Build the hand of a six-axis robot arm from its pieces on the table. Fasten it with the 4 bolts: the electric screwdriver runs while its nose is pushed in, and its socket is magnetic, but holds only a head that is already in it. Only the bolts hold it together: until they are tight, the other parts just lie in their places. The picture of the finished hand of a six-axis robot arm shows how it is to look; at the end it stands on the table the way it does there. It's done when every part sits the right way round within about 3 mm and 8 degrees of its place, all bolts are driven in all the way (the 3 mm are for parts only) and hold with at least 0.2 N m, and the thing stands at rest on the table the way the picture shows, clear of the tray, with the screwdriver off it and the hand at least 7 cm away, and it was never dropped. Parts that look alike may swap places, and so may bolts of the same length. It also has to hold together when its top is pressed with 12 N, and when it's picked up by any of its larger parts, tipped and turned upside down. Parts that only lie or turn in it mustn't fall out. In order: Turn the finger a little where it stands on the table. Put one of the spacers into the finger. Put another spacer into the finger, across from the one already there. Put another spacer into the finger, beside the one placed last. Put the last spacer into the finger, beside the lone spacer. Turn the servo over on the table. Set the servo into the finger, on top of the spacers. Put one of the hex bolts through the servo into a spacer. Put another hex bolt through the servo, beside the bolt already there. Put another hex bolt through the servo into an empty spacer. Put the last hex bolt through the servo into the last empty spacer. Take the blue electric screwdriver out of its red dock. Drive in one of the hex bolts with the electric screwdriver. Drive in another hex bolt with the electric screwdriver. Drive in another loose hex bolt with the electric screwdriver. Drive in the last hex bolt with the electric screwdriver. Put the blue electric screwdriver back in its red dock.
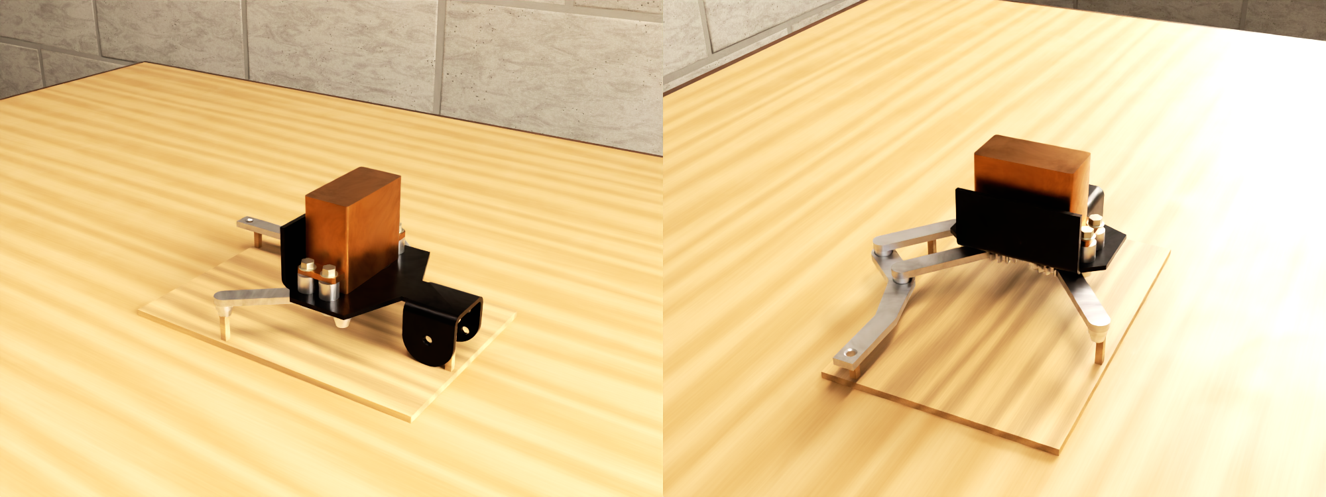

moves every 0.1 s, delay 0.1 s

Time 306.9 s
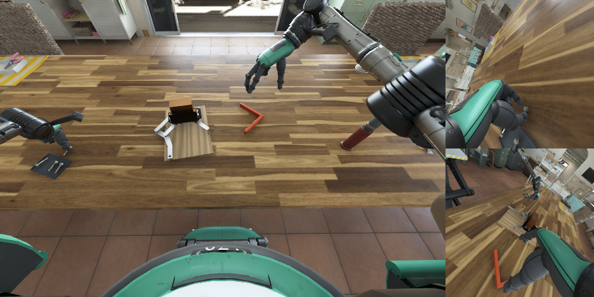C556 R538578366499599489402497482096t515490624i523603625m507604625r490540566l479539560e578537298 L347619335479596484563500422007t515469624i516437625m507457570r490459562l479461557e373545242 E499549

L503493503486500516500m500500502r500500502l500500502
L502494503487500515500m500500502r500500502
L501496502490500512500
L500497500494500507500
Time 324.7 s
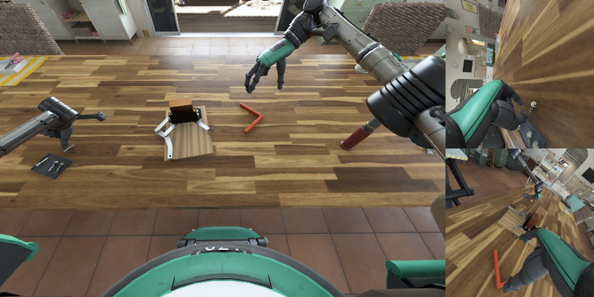C556 R538578366499599489402497482096t515490624i523603625m507604625r490540566l479539560e578537298 L348616335458582462567500426007t515469624i516437625m506458571r490460564l478460556e379556252 E499549

Lm500499502l500500502
hold
Ll501501502
Lm500499501
hold
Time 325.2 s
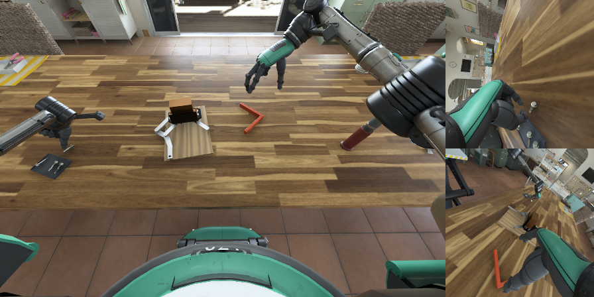C556 R538578366499599489402497482096t515490624i523603625m507604625r490540566l479539560e578537298 L347616335458583462567500426007t515469625i516437625m506457574r490460566l479461559e379555252 E499549

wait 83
L501500500499502501500
L502502501498506504500
L503504501497511507500
L504505502495516510500
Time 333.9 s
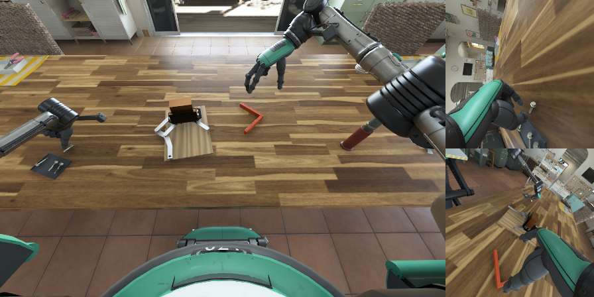C556 R538578366499599489402497482096t515490624i523603625m507604625r490540566l479539560e578537298 L348616336453580463563501422008t515469625i516437625m506457574r490460566l479461559e379555252 E499549

L505506502493520512500
L506507502493522512500
L505508501494520511500
L504508500495516510500
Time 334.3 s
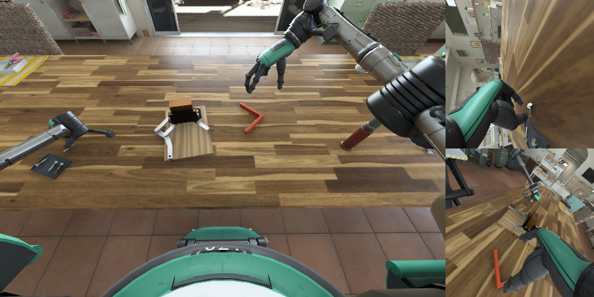C556 R538578366499599489402497482096t515490624i523603625m507604625r490540566l479539560e578537298 L349618337432568472539501408008t515469625i516437625m506457574r490460566l479461559e378555249 E499549

L503509500496511507500
L501509501
L500508500
L500504500500500500500
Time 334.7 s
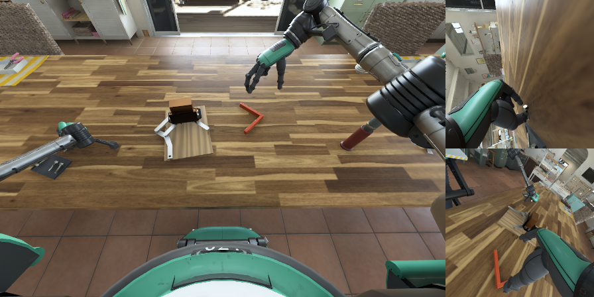C556 R538578366499599489402497482096t515490624i523603625m507604625r490540566l479539560e578537298 L350622337424561478527500404008t515469625i516437625m506457574r490460566l479461559e378555248 E499549

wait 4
L500500500
L500501500
L500502500
L500503499
